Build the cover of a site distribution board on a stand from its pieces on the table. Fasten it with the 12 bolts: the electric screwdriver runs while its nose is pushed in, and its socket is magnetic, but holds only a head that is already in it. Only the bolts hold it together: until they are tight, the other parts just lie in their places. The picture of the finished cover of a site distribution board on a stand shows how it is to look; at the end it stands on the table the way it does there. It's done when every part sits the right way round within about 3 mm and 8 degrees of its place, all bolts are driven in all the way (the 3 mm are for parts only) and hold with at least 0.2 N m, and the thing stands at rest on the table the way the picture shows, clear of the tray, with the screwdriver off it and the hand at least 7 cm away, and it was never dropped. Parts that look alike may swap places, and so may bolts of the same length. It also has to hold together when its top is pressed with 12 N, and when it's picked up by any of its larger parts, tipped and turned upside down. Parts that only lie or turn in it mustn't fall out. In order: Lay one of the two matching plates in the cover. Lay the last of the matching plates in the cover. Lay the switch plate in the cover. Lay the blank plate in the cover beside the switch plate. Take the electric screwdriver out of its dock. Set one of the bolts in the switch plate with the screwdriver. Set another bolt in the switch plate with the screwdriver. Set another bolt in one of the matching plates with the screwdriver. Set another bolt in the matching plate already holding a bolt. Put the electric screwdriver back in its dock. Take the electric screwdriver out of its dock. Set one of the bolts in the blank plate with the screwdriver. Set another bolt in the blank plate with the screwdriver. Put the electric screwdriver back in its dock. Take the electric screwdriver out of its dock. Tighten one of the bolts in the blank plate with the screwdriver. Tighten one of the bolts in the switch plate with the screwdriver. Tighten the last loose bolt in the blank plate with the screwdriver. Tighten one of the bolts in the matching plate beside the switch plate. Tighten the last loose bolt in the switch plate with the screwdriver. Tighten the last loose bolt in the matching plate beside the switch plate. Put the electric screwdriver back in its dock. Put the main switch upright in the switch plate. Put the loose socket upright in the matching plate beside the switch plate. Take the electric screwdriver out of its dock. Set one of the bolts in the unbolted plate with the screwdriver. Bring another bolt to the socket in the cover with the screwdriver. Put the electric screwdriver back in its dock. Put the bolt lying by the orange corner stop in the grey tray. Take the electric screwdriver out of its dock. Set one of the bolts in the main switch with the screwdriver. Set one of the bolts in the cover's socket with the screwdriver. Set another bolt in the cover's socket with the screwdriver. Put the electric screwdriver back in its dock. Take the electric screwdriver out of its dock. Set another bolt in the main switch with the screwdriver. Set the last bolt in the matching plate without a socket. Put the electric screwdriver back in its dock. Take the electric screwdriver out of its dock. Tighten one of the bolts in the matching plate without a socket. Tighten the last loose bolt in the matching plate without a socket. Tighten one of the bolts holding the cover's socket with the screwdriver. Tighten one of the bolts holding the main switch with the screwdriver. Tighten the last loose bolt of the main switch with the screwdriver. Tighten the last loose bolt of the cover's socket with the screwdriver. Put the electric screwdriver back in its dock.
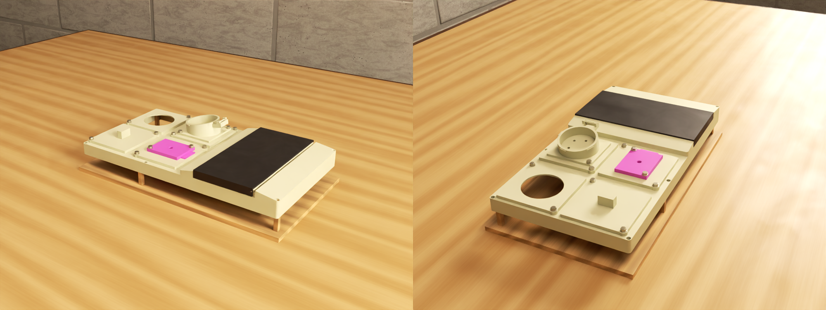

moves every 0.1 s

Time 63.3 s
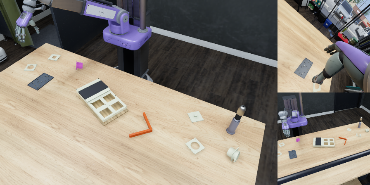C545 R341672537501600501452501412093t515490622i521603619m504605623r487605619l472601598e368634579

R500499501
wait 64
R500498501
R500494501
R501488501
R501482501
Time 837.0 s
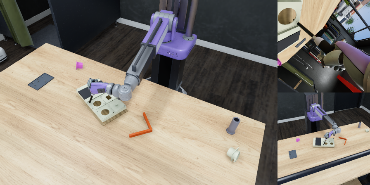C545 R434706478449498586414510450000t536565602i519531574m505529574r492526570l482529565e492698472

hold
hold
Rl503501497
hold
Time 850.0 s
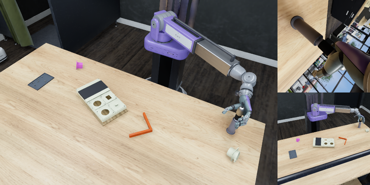C545 R616718421415528455553534422082t520499624i522598621m504592624r488589622l471582605e630691485

Rm500513498r499514498l501519494
Rm500510499r499508498l501507497
R501499501r499506498l501504498
R503498502m500502500
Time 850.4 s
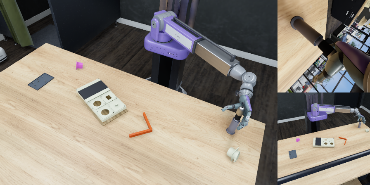C545 R617718421415528455553534422093t515491622i521604619m504605623r487604620l472601599e630691485

R508497505
R513496508
R519495511
R524495514
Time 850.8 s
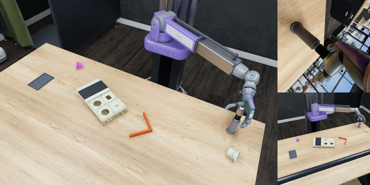C545 R622717424415528455553534422093t515490622i521604619m504605623r487605619l472601599e635690488

R527494516
R529493517
R528493517500500501500
R527493517
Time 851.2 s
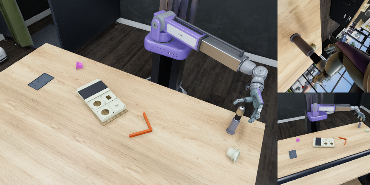C545 R635715431415527455553534422093t515490622i521604619m504605623r487606619l472601599e646688493

R523494515
R520495512
R515497509
R510498506
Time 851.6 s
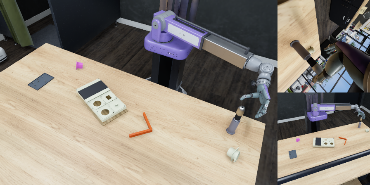C545 R644713436415527455553535422093t515490622i521604619m504605623r487606619l472601599e654686498

R504499503
hold
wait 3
R500498501
R500493501
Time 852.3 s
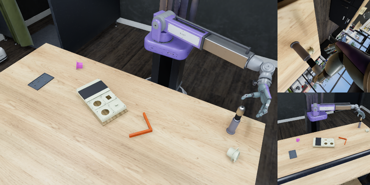C545 R645713437415527455553535422093t515490622i521604619m504605623r487606619l472601599e655686498

R499487500
R499481500
R499476501e501476500
R499471501e501470500
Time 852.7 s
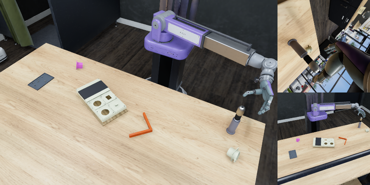C545 R645706437415527455553535422093t515490622i521604619m504605623r487606619l472601599e655680498

R499467500e501466500
R499465500499500500500e501464500
R499465501e501463500
R499465501e501463500
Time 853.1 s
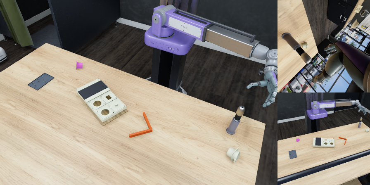C545 R645691437415527454553534422093t515490622i521604619m504605623r487606619l472601599e655666498

R499467500e501464499
R499469500e501465499
R499473500e501469500
R500479501e501474500
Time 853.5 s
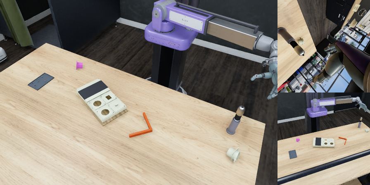C545 R645678437415527454553534422093t515490622i521604619m504605623r487606619l472601599e655653498

R500486501e501481500
R499491501e501487500
Re501492499
R499500500
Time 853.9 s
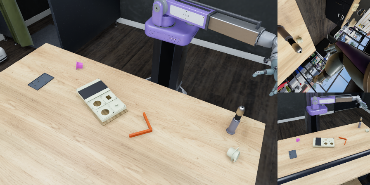C545 R645674437415527454553534422093t515490622i521604619m504605623r487606619l472601599e655648498

hold
hold
hold
hold
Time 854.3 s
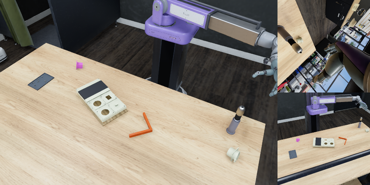C545 R645674437415527454553534422093t515490622i521604619m504605623r487606619l472601599e655649498

hold
hold
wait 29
B498495500
B494488500
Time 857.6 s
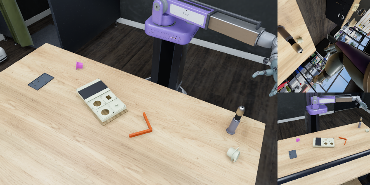C545 R644675437415527454553534422093t515490622i521604619m504605623r487606619l472601599e654649499

B490480500
B486472500
B482464500
B479458500
